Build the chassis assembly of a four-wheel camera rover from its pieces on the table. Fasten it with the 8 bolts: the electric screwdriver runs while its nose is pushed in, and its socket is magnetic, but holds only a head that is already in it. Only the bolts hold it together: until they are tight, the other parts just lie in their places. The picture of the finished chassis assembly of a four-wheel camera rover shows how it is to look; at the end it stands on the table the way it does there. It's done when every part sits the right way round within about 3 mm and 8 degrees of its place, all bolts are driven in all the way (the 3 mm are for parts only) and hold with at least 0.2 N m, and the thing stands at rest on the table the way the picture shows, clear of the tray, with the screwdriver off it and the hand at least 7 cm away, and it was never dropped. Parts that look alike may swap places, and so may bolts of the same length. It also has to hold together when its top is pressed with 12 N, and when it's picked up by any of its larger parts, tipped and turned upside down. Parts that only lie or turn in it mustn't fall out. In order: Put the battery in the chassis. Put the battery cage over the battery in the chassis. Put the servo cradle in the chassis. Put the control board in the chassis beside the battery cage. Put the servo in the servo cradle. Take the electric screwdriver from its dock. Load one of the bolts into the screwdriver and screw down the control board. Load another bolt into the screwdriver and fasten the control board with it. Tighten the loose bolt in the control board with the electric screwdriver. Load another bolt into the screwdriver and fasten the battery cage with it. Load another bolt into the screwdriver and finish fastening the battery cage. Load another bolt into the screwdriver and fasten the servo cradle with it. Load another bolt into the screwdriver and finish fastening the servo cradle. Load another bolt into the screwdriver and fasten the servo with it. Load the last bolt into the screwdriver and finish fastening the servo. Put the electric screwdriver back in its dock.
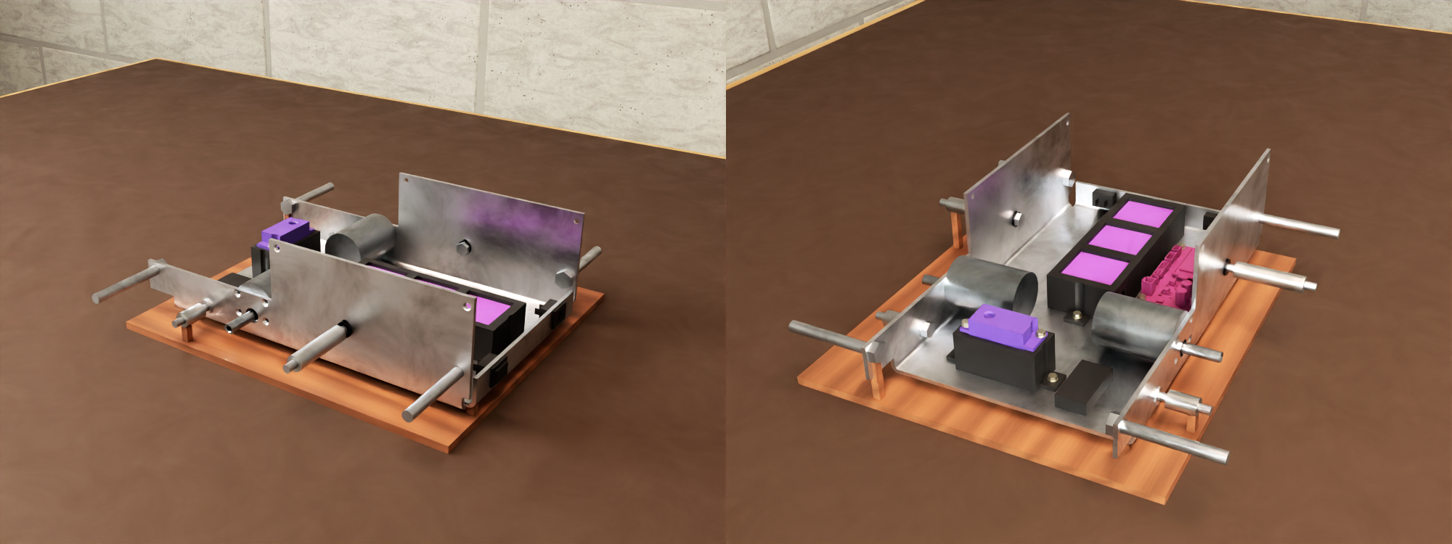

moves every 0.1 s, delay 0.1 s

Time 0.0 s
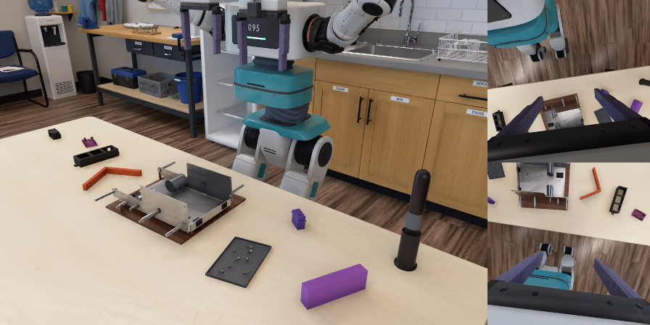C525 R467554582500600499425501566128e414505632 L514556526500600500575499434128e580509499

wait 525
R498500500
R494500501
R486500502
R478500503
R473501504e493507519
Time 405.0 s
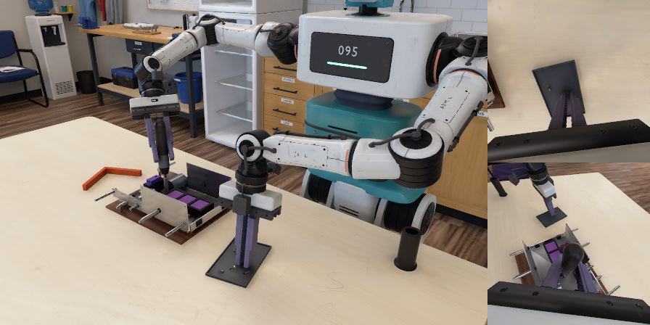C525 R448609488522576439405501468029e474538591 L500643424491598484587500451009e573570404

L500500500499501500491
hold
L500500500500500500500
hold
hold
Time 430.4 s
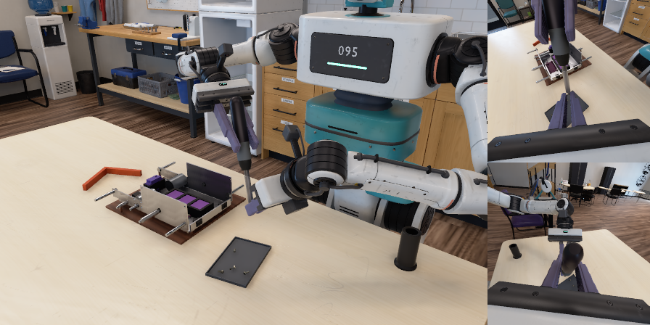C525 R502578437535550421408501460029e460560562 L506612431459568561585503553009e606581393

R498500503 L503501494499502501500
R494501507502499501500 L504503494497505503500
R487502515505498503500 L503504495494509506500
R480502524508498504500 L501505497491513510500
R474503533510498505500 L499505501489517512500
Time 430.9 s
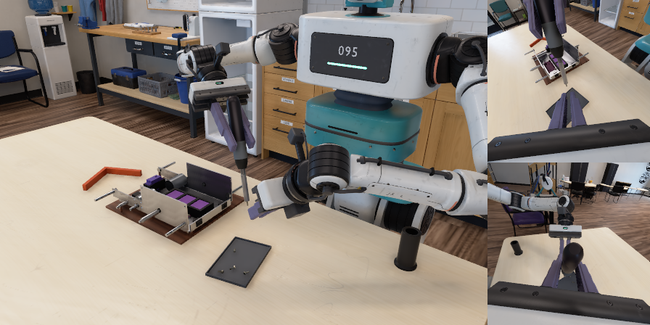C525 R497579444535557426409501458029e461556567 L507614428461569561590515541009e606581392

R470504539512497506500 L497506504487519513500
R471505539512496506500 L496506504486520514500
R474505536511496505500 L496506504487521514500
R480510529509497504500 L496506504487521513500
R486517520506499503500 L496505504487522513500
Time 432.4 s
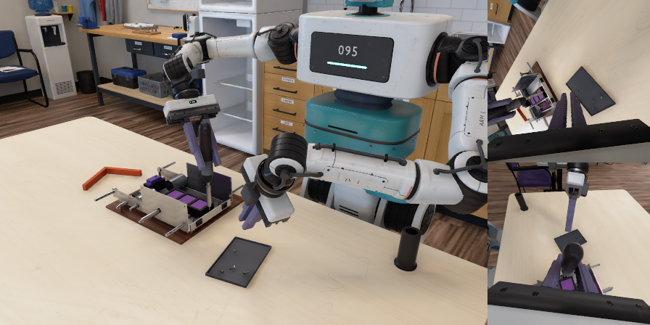C525 R481603465532576444413501452029e466551579 L500623433474583550528556422009e591578396

L497505504490524511500
L496506504491524511500
L496506504491525510500
L496505504491525510500
L496505504491525510500
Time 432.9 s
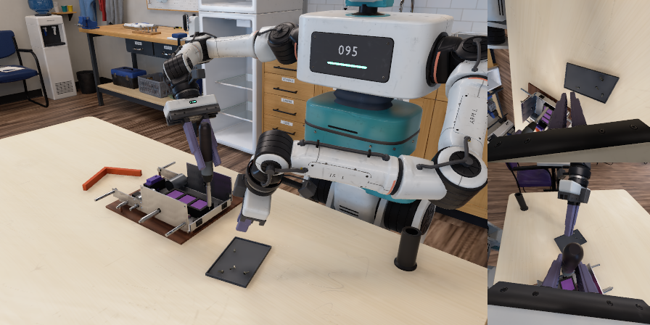C525 R481603465532576444413501452029e466551579 L497626435479587546478541412009e586576398

L497506504492525510500
L496506504492525510500
L496505503492525510500
L496505504493526509500
L496505504493526509500
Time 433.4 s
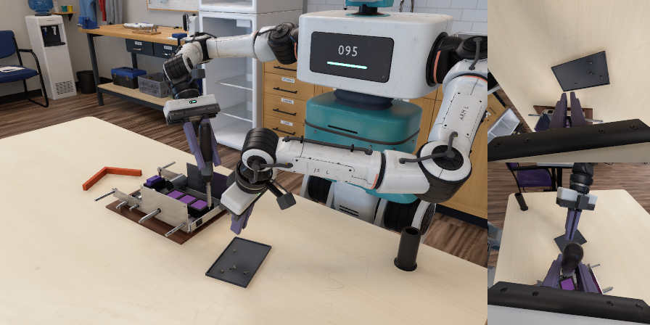C525 R481603465532576444413501452029e466551579 L495629438484590541432520429009e580575401

L496505504493526508500
L497506504494525508500e490494504
L497509503495521507500
L498513502496516505500
L499515501497511503500
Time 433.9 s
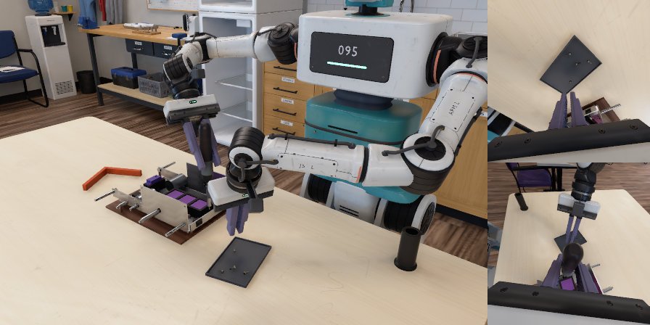C525 R481603465532576444413501452029e466551579 L493633441489592537406502467009e575573404

L500516500498506502500
L500514500
L500510500
L499505500
L500502500
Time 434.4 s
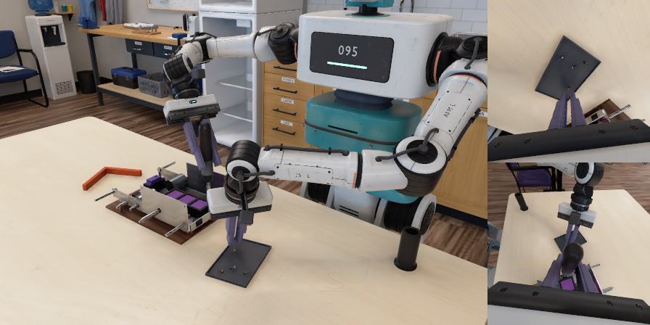C525 R481603465532576444413501452029e466551579 L493640441490593536404500472009e575576406

hold
hold
hold
hold
hold
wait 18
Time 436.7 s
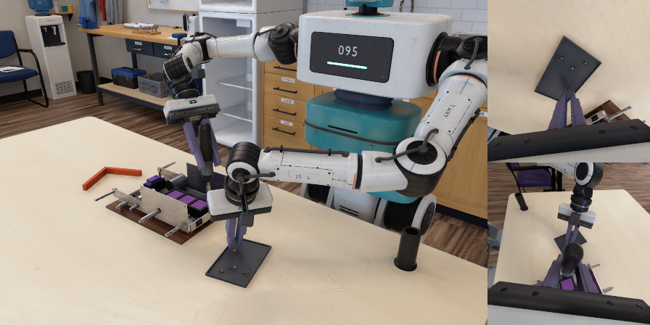C525 R481603465532576444413501452029e466551579 L493640441490593536404500472009e575576406

hold
hold
hold
hold
hold
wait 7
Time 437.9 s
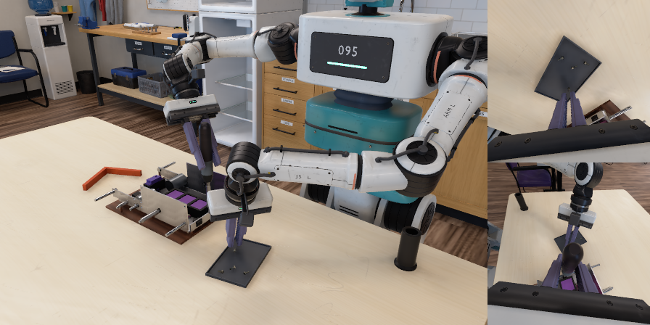C525 R481603465532576444413501452029e466551579 L493640441490593536404500472009e575576406

hold
hold
hold
hold
hold
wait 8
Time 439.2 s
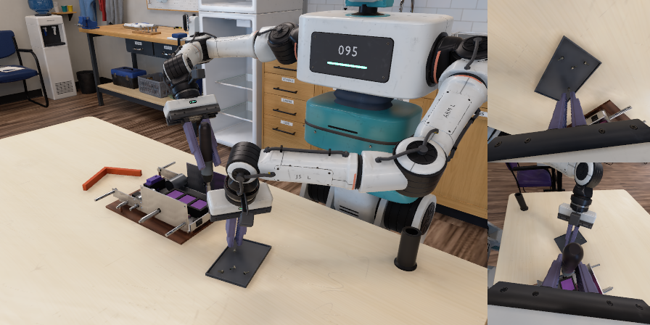C525 R481603465532576444413501452029e466551579 L493640441490593536404500472009e575576406

hold
hold
hold
hold
hold
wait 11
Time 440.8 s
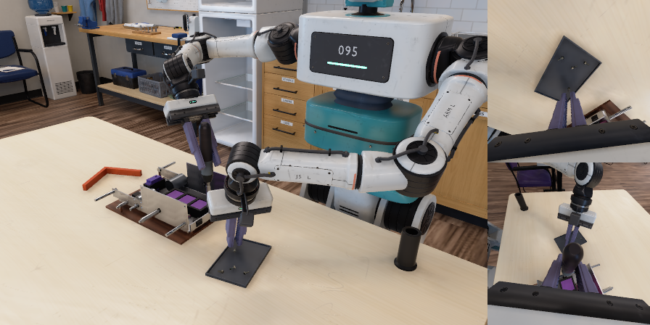C525 R481603465532576444413501452029e466551579 L493640441490593536404500472009e575576406

hold
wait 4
R500500501 L500501501
L500503501500501500500
R499503501 L500505501
R499507501 L500505501
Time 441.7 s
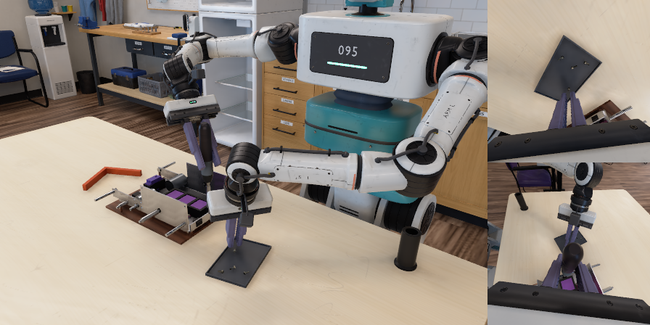C525 R481603466532576443413501452029e466551579 L493641441490593536404500473009e575576406

R499509501 L500505500
R500509500 L500504500500500500497
R500506500 L500503500
R499503501
R499502501 L500500500
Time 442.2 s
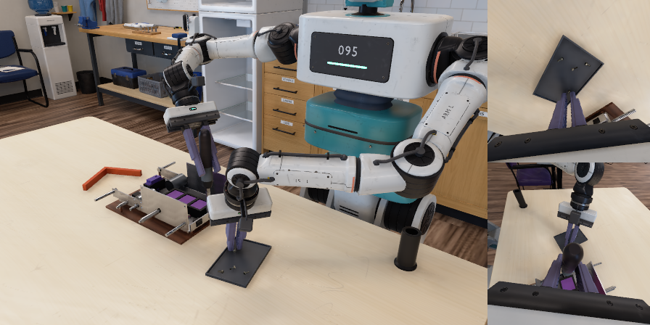C525 R480608466532576443413501452029e466552579 L493643441490593536404500473002e575577407

R500503500
hold
hold
L500500500500500500495
hold
hold
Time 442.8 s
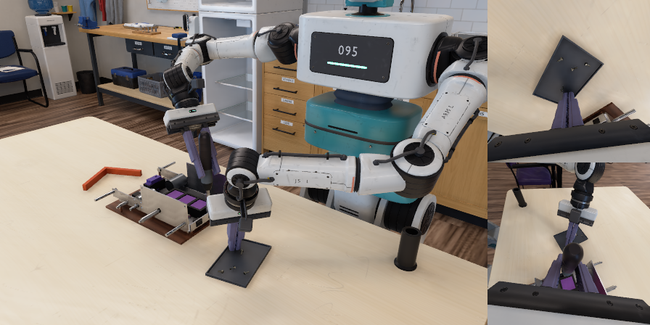C525 R480609466532576444413501452029e466552579 L493643441490593536404500473002e575577407

hold
hold
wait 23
R500500500
R500501500
R500502500
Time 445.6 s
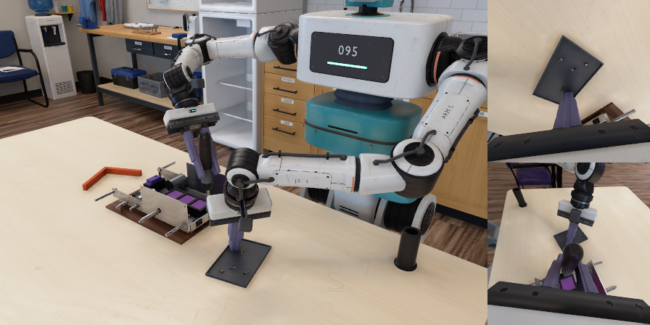C525 R480609466532576444413501452029e466552579 L493643441490593536404500473000e575577407

R500502500
hold
hold
hold
hold
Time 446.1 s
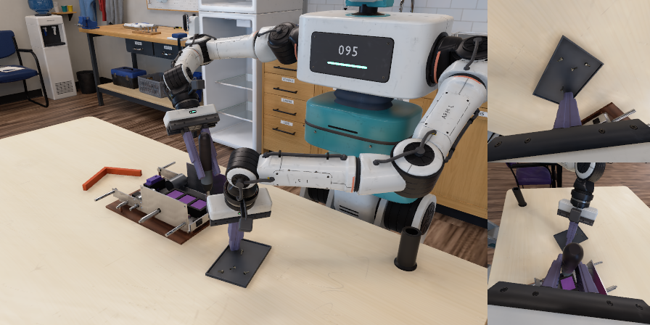C525 R480609466532576444413501452029e466552579 L493643441490593536404500473000e575577407

hold
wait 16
L500500500500500500514
R500503500 L500500500500500500510
R500505500
R500506500
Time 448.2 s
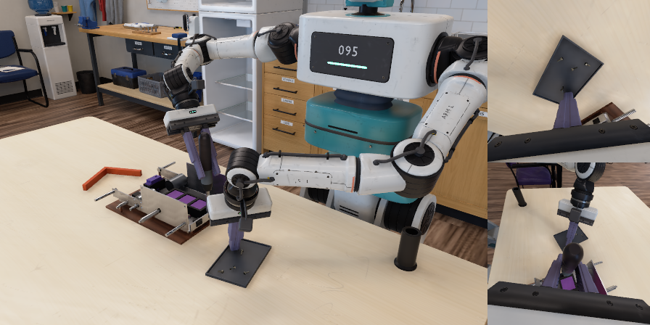C525 R480610466532576443412501452029e466552579 L493643441490593536404500473004e575577407

R500506500
R500506500
hold
R500506500
L499499500
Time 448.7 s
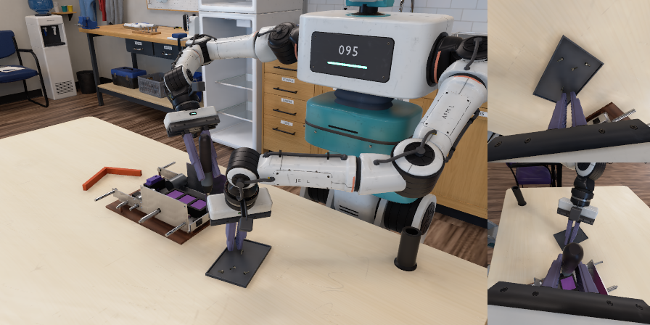C525 R480610466532576443412501452029e466552579 L493643441490593536404500473010e575577407

L499495500
L499491500
L500487500
L500485500
R501506500 L499485500
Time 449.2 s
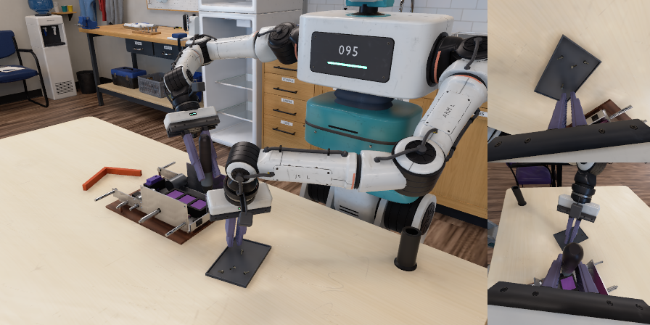C525 R480611466532576443413501452029e466552579 L493638442490593536404500473010e575575405

L499486500
R500506500 L500490500
L500495500
R500506500
R500507500 L499500500
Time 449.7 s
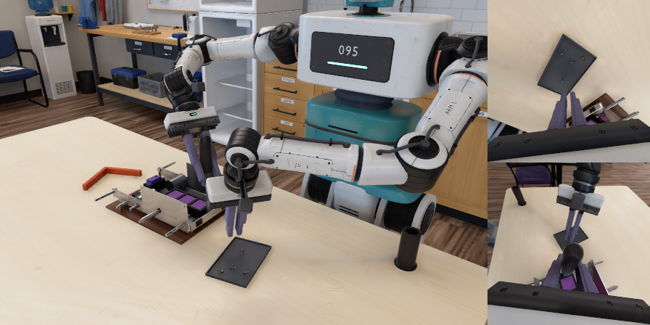C525 R480611466532576444413501452029e466553579 L493633442490593536404500473010e574573405

hold
hold
hold
hold
hold
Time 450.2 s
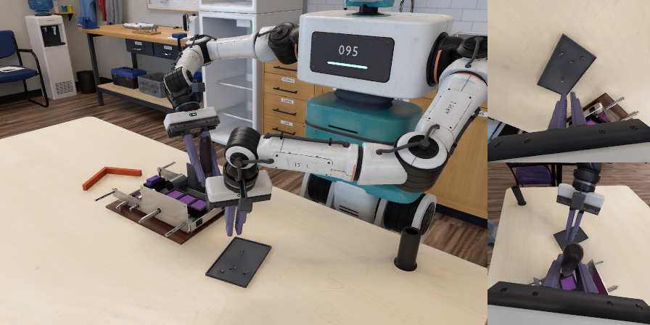C525 R480611466532576443413501452029e466553579 L492633442490593536404500473010e574573405

hold
hold
hold
hold
hold
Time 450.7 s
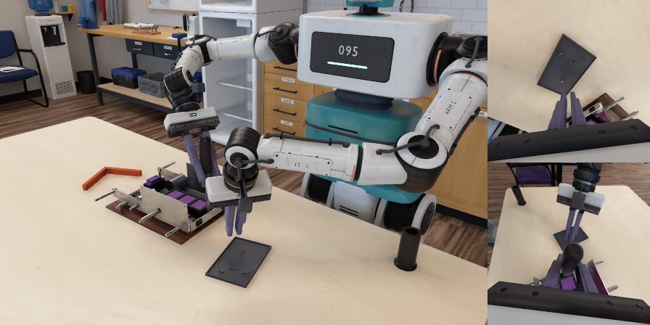C525 R480611466532576443412501452029e466553579 L492633442490593536404500473010e574573405

hold
hold
R500506500
hold
hold
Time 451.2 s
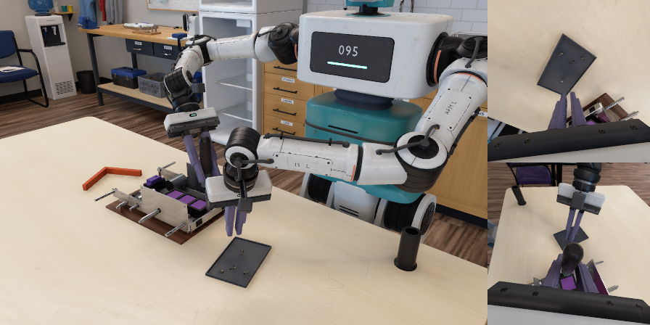C525 R480611466532576443412501452029e466553579 L492633442490593536404500473010e574573405

hold
hold
hold
hold
hold
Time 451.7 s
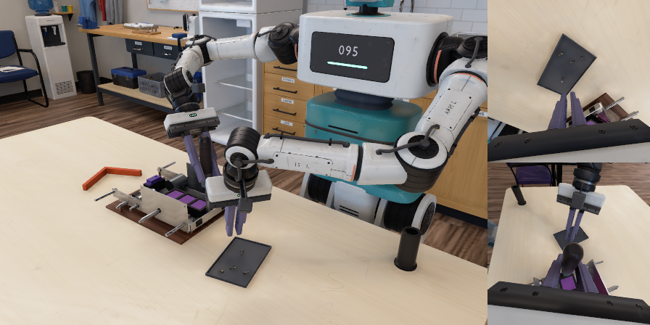C525 R480611466532576443413501452029e466553579 L492633442490593536404500473010e574573405

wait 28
R500505500
R500502501
R500497500
R500491500
R500488500
R500483500
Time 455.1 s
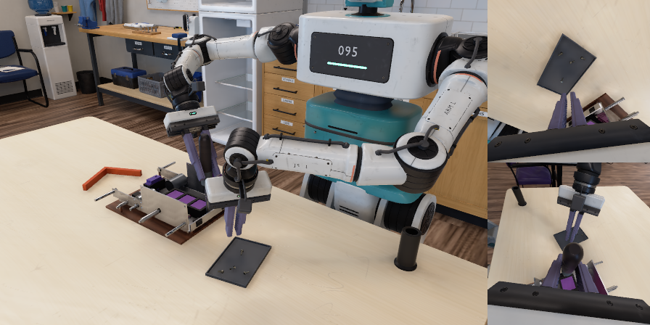C525 R480609466532576444412501452029e466552579 L492633442490593536404500473010e574573405

R500487500
hold
hold
hold
hold
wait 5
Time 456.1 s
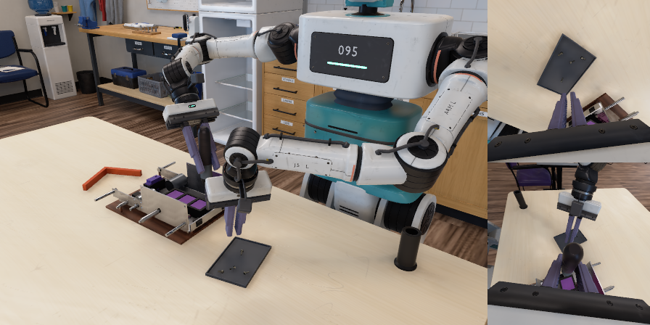C525 R480605466532576444413501452029e466551579 L492633442490593536404500473010e574573405

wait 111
R500495500 L500500500500498500500
R500489500 L501500499500495498500
R500480501 L501500498499490496500
R500472501 L501500498498484494500
R501466501 L501500498497479493500
R501465501 L501500497497476492500e498495498
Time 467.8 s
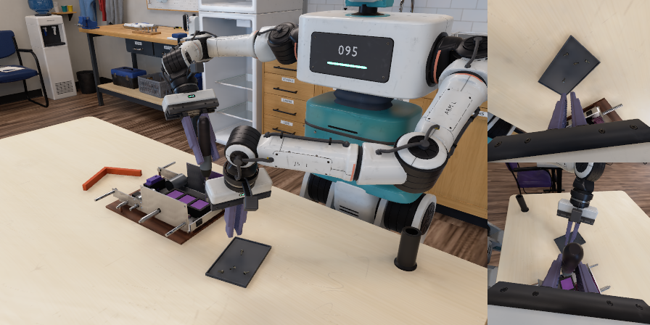C525 R480596466532576444412501452029e466549579 L493633441490594532411506455010e574573405

R501471500e498494497 L501500496497474492500
R501481500500500500500 L501500496497473492500
R500490500 L502500497497473492500
L502500497496474493500
L501499497496473494500
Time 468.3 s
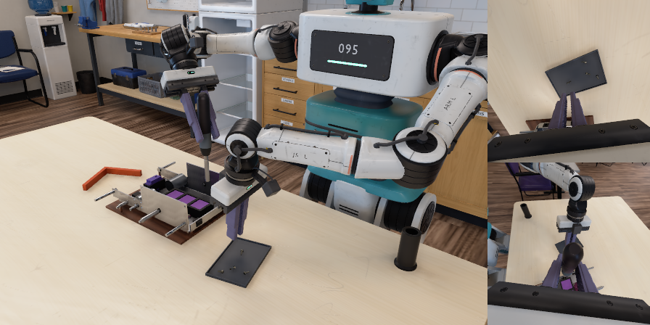C525 R480585466532576444412501452029e465548578 L493633438491598520449513415010e573571405

R500499500 L502500497497473494500
L502500497497473495500
L501500497497473496500
L501500497496472496500
L501499497496472497500
